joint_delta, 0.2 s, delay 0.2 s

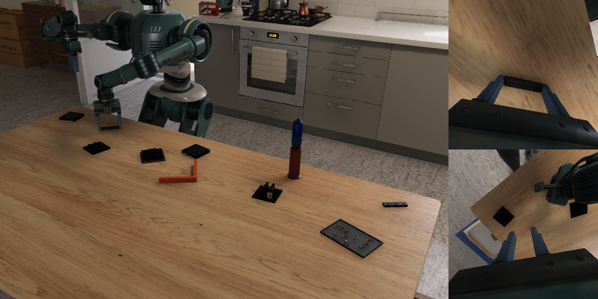R joints 87 61 -65 130 -76 108 -90, 331 -229 1023, 0 1 -100, 34 94 1, 32. L joints 86 -1 -113 98 -97 68 -33, 320 -70 779, -1 0 -100, -72 70 1, 77. Torso joints 359. Base. Camera 1560 1286 1551, -76 -47 -45, -52 85 0

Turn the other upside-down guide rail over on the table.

L494499495494495495493490 B500500500
